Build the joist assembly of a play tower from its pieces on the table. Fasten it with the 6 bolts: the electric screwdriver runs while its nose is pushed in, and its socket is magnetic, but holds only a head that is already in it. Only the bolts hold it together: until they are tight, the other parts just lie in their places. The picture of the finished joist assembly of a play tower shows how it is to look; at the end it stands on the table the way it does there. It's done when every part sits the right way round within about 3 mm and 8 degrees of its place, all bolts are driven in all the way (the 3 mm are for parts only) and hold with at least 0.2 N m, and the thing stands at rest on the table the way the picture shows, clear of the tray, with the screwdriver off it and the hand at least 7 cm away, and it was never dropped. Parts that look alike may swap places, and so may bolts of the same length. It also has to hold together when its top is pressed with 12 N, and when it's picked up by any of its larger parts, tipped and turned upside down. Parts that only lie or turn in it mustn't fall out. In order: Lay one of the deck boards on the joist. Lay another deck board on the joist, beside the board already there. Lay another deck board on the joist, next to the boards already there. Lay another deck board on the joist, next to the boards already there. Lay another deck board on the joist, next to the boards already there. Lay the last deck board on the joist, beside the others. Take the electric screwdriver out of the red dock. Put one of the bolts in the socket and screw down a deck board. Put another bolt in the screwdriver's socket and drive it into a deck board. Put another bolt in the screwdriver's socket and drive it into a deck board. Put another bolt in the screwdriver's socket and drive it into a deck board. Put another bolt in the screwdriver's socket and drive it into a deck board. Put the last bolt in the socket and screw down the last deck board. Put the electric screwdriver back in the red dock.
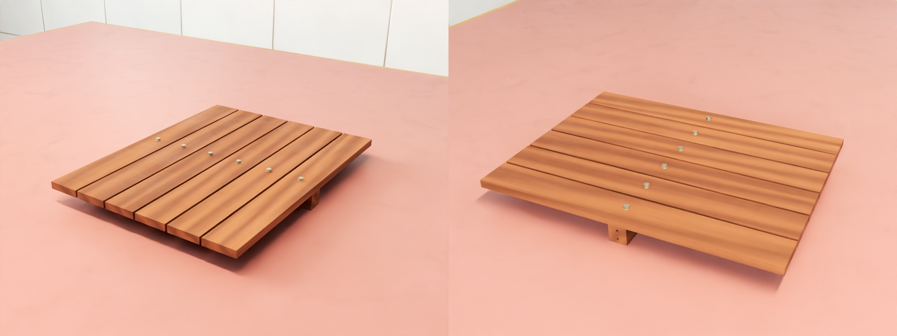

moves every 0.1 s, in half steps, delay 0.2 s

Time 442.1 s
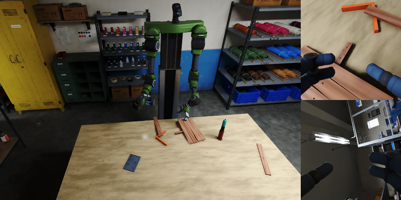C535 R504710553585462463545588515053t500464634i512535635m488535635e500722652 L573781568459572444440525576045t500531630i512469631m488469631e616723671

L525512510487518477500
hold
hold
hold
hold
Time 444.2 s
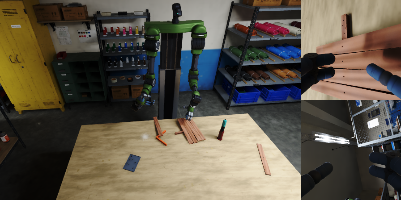C535 R504710553585462463545588515053t500464634i512535635m488535635e500722652 L591788574467576444501559580045t500531630i512469631m488469631e616723677

L559512527503544456500
L562510528506544457500
L565510529511544457500
L566508531513544458500
L565506529517542456500
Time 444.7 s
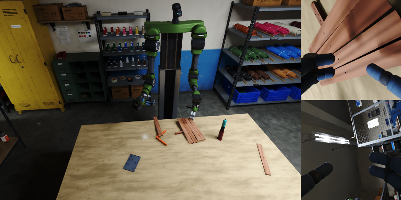C535 R504710553585462463545588515053t500464634i512535635m488535635e500722652 L603791579474585453542553574045t500532630i512469631m488469631e616723678

L565504529520542457500
L567504528522540458500
L566502531528538460500
L566500531531536459500
L563496530532534460500
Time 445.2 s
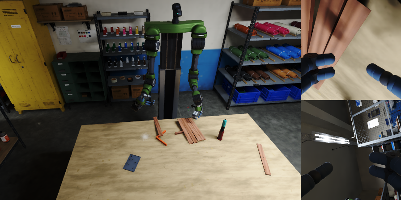C535 R504710553585462463545588515053t500464634i512535635m488535635e500722652 L618793586490595471576526559045t500532630i512469631m488469631e616723677

L558496528531532463500
L546494522526524472500
L535496517521518479500
L520496510512510488500
L510498506505504493500
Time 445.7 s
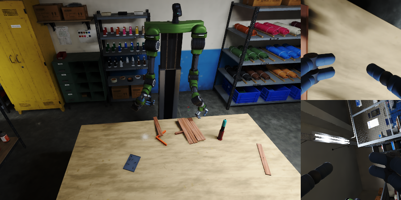C535 R504710553585462463545588515053t500464634i512535635m488535635e500722652 L632793592513599494592490538045t500532630i512469631m488469631e616723673

hold
hold
hold
hold
hold
hold
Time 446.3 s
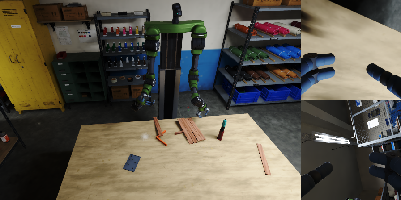C535 R504710553585462463545588515053t500464634i512535635m488535635e500722652 L634792593517598498592485535045t500532630i512469631m488469631e616723673

B500497499
B501488497
B501474494
L494498501 B501461491
B501451489
B502444487
B502440486
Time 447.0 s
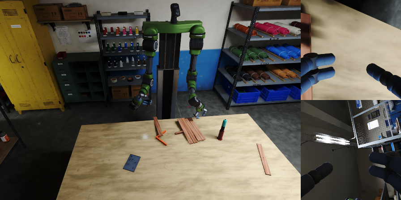C535 R494709553585463462545588514053t500464634i512535635m488535635e490722652 L624793591516599497593485534045t500532630i512469631m488469631e606723671

B502441487
B502446488
B502454489
B501464491
B501476494
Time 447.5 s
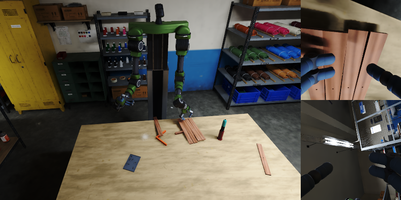C535 R455710553582462458546588512053t500464634i512535635m488535635e458722652 L588792585517598497594484529045t500532630i512469631m488469631e575723666

B500489497
B501491498
B502482496
B504468493
B506456490
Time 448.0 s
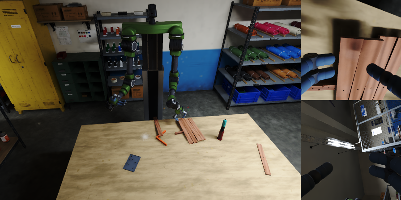C535 R442710554582463456546588511053t500464634i512535635m488535635e446722653 L575792583517598496595485527045t500532630i512469631m488469631e563723664

B507447487
B507442486
B507441486
B507444486
B506450488
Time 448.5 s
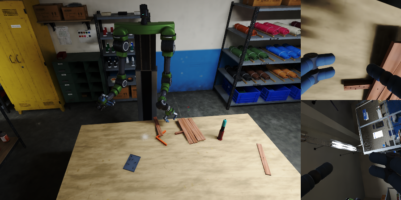C535 R413710554580462453547588509053t500464634i512535635m488535635e421722652 L547792578517598496596484523045t500532630i512469631m488469631e539723659

B504460490
B503471493
B502485496
hold
hold
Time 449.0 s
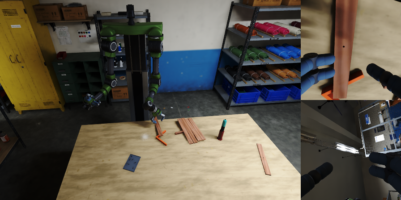C535 R383710556578462450547588507053t500464634i512535635m488535635e396722654 L518792574517598495597484520045t500532630i512469631m488469631e514723656

hold
hold
hold
hold
hold
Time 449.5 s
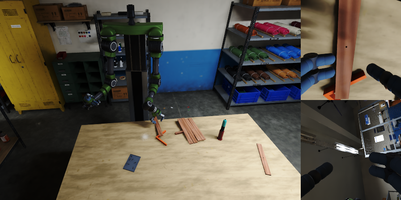C535 R384709556578463450547588507053t500464634i512535635m488535635e395722654 L519793574516599495597485519045t500532630i512469631m488469631e513723655

hold
hold
hold
hold
hold
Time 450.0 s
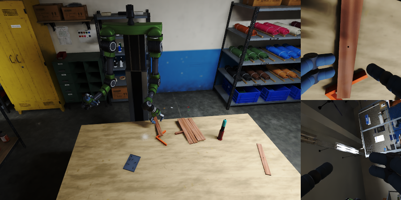C535 R383710556578462450547588507053t500464634i512535635m488535635e395722654 L518792574517598495597485519045t500532630i512469631m488469631e513723655

hold
hold
hold
hold
hold
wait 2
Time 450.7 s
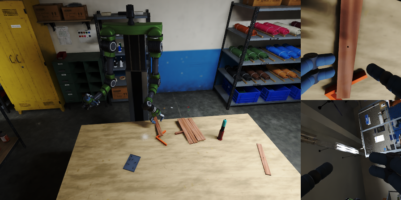C535 R383710556578462450547588507053t500464634i512535635m488535635e395722654 L518792574517598495597485519045t500532630i512469631m488469631e513723655

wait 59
L502504499
L501518493
L501534484
L500552473500502500500
L501560471
L503554479497502499500
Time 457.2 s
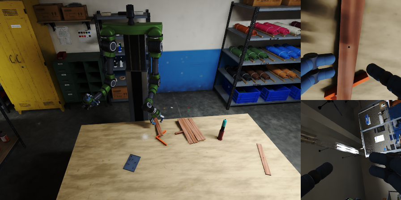C535 R383710556578462450547588507053t500464634i512535635m488535635e395722654 L518796572517598495597485519045t500532630i512469631m488469631e512723654

L504540489
L503526496
L503516501
L501508502
hold
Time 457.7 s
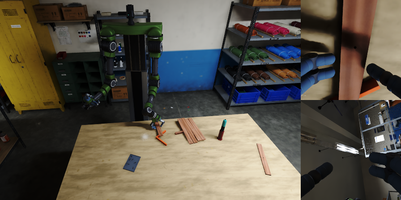C535 R383710556578462450547588507053t500464634i512535635m488535635e395722654 L518806568517598494597484519045t500532630i512469631m488469631e511723647

hold
Lt500494500i500505500m500505500
hold
Li500505500m500506500
Lt500494500i500505500m500505500
Lt500499500i500505500m500501500
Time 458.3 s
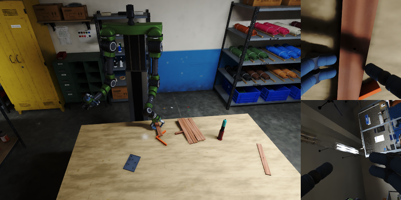C535 R383710556578462450547588507053t500464634i512535635m488535635e395722654 L518807568517598494597484518038t500528630i512472631m488472631e511723646

Lt500498499i500501499m500502499
Lt500491495i500506497m500507497
Lt500484491i500510495m500512495
Lt500482489i500513494m500514494
Lt500487493
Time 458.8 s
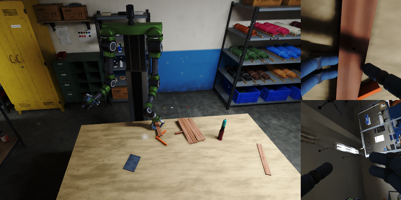C535 R383710556578462450547588507053t500464634i512535635m488535635e395722654 L518807568517598494597484518033t500525630i512475631m488475631e511723647

Lt500485492i500512496m500512495
Lm500512496
hold
Li500511496
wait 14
Lt500485491
hold
hold
hold
hold
hold
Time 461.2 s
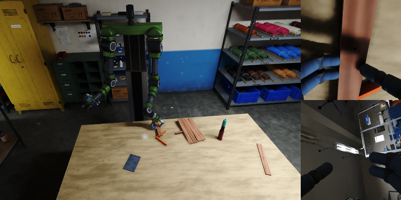C535 R383710556578462450547588507053t500464634i512535635m488535635e395722654 L518806568517598494597484518026t500521627i512478629m488478629e510723646

hold
hold
hold
hold
hold
hold
Li500511497
hold
hold
Li500511496
hold
Lm500511496
Lt500484491
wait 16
Lm500511497
hold
Lt500484490
hold
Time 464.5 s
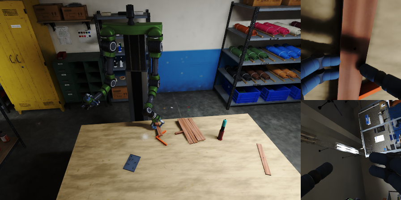C535 R383710556578462450547588507053t500464634i512535635m488535635e395722654 L518806568517598494597484518026t500521627i512478630m488478630e510723646

hold
hold
hold
hold
hold
hold
hold
hold
Lm500512496
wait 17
Lt500485491i500510496m500511496
Lt500492496i500505498m500506498
L503500501t500501500i500501500m500501500
Lt500502500i500499500m500499500
Lt500503500i500497500m500497500
Lt500504500i500496500m500496500
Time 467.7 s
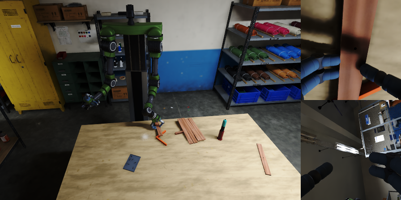C535 R383710556578462450547588507053t500464634i512535635m488535635e395722654 L518806568517598494597484518027t500522627i512478630m488477630e510723646

Lt500507501i500494500m500494500
Lt500508502i500495500m500495500
Lt500508502
Lt500503501
hold
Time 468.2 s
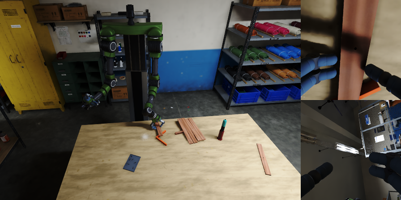C535 R383710556578462450547588507053t500464634i512535635m488535635e395722654 L518807568517598494597484518041t500530628i512472630m488471630e511723647

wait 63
L503502501500502500500t500498500i500501500m500502500
L504506500t500495498i500503499m500504499
Lt500489496i500508498m500508498
Lt500484492i500512496m500512496
Lt500485493i500512496m500512496
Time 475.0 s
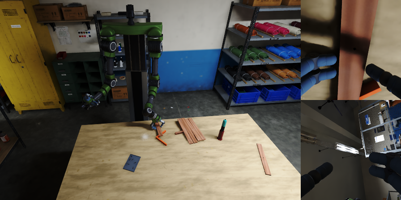C535 R383710556578462450547588507053t500464634i512535635m488535635e395722654 L519807568517598494597484518039t500529628i512472630m488473630e511723646

Lt500486494i500512496m500513496
L502502504t500488496i500511497
hold
Lt500487494i500511497
Lm500511497
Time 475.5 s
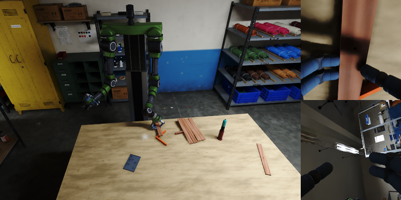C535 R383710556578462450547588507053t500464634i512535635m488535635e395722654 L519807568517598493597484518027t500522626i512478628m488478629e511723646

hold
Lm500511496
hold
hold
hold
hold
hold
hold
hold
hold
Lt500486493
hold
hold
Lm500511496
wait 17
Li500510497
hold
hold
Lt500486492
hold
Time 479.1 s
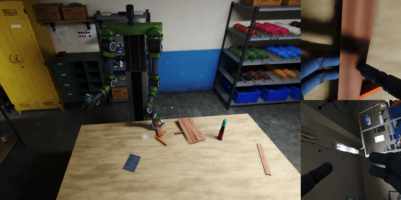C535 R383710556578462450547588507053t500464634i512535635m488535635e395722654 L519807568517598493597484518027t500522626i512478629m488478629e511723646

hold
hold
hold
hold
hold
hold
hold
hold
hold
hold
hold
Lm500510497
hold
hold
Li500511496m500511496
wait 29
R505504502502500499500 L502494504
R509510500506500499500 L502480504
R520522499511498499500 L502452499
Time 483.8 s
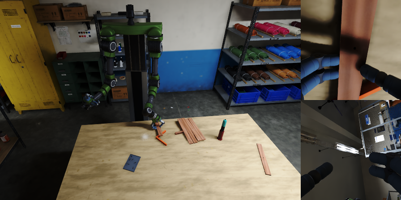C535 R383710556578462450547588507053t500464634i512535635m488535635e395722654 L519807568517598493597484518027t500522626i512478630m488478630e511723646

R526530499514498498500 L499424498
R533542500521496497500 L489404492496500506500t500485491
R537550498524496495500 L473396486491500513500
R540556496527496496500 L454400478484500523500
R544558495527496496500 L436410468479500530500
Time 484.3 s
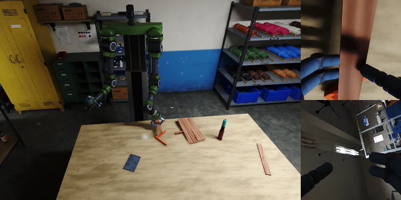C535 R387715555578465448548586515053t500464634i512535635m488535635e397723656 L518796567516598493597485518027t500522626i512478629m488478630e511723650

R547558495529496495500 L425420463478500537500
R545558496529496495500 L420426463477502540500
R545556496529496495500 L418430464480502541500
R545558496529496495500 L417432462481502540500
R547558495529496495500 L415432461483502539500
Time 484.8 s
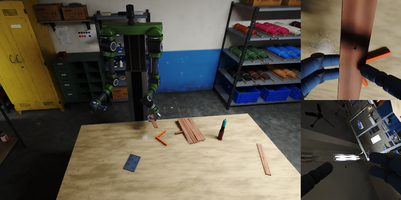C535 R397729553579474444551578536053t500464634i512535635m488535635e401723661 L503775559491597477598513518027t500522626i512478630m488478630e512723652

R544558495527498496500 L414430459483504539500
R544558495527496496500 L412428460486504540500
R542556495527496496500 L416428463489506538500
R539552497525496497500 L419428461491506537500
R534546497522498496500 L424432461492506535500
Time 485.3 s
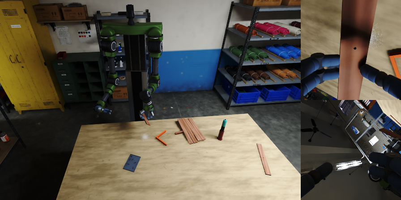C535 R406741552579482442553568551053t500464634i512535635m488535635e402723664 L485762551467588467591539513027t500522626i512478629m488478630e511723649

R525536497517498499500 L435444467494506529500
R519526498513498498500 L451458477495504522500
R512516501 L470474488498504514500i500510497
R507508501504500500500 L487486495
hold
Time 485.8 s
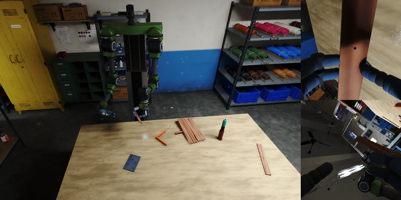C535 R413751551580490441553558562053t500464634i512535635m488535635e403723665 L468748543445576465579561507027t500522626i512478630m488478630e508722640

hold
Lm500510497
hold
hold
hold
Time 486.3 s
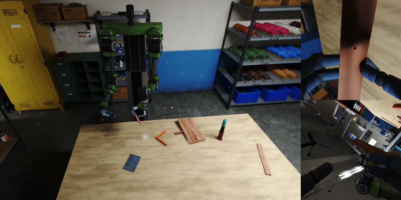C535 R413751551580490441553557563053t500464634i512535635m488535635e403723665 L467747542443574465578563506027t500522626i512478630m488478630e508722640

Li500511496
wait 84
R503498505498500501500 L503498501
R507496510492498506500 L508498498501502502500
R515496517485496514500 L515496495502506504500
R521494525475492523500 L522496494503508505500
R526494532467492529500 L525494492503510505500
R528494535462490532500 L530496492505510506500
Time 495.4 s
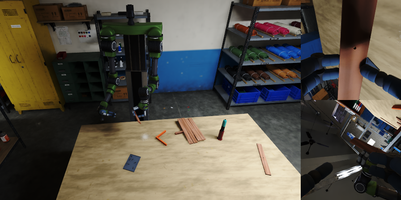C535 R414751552581491442550561561053t500464634i512535635m488535635e403723665 L468747542442574466577563506027t500522626i512478630m488478630e508722639

R531494536461490534500 L531494490505512506500
R529492537461488534500 L532494489506512508500
R529492537461488534500 L532492487503512507500
R528492535461488534500 L531494490503512507500
R527492534465490532500 L527494492503510507500
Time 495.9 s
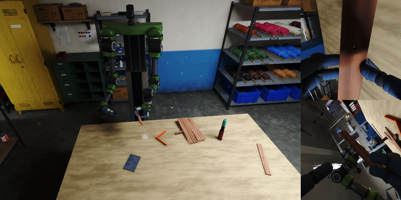C535 R420750559586497449529585544053t500464634i512535635m488535635e403723665 L474746539436572473574567502027t500522626i512478630m488478630e510721635

R522492527470492525500 L522494494503508505500
R516496519479494517500 L514496498502506504500
R508496512489496510500 L509498500
hold
hold
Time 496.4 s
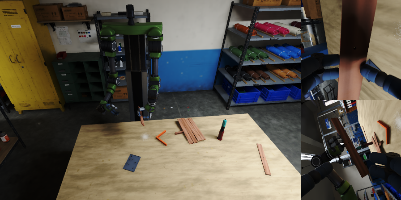C535 R426749565589504455507597523053t500464634i512535635m488535635e403723666 L479745537431569480571570498027t500522626i512478630m488478630e511720631

hold
hold
hold
hold
hold
R501500502
hold
hold
hold
hold
hold
hold
hold
hold
hold
hold
hold
hold
hold
hold
hold
hold
hold
hold
hold
hold
hold
hold
hold
hold
hold
hold
hold
hold
hold
hold
hold
hold
hold
hold
hold
Lm500510497
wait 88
R489496501499502503500 L505500502
R470492501499506507500 L515504504501498497500
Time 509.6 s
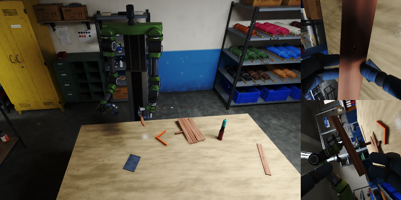C535 R426749566589505456505597522053t500464634i512535635m488535635e403723666 L480745537431569480571570498027t500522626i512478630m488478630e511720631

R438484501499512516500 L529510506498494492500
R409476499499518525500 L544516508498490487500
R388470498500522533500 L558524510497488484500
R379468498501524535500 L567530510496488482500
R379468498504524536500 L573534509497488479500
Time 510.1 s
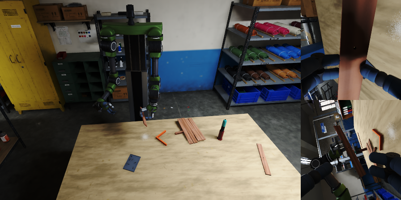C535 R415747565585514449496598521053t500464634i512535635m488535635e404723668 L485747538435572477574567500027t500522626i512478630m488478630e512720633

R381468497506524535500 L575536508497486479500
R381470497510524535500 L574536507499486479500
R377470497511524537500 L578538509500486478500
R375470498513522536500 L576536510500488478500
R377468497515522535500 L573532509501490479500
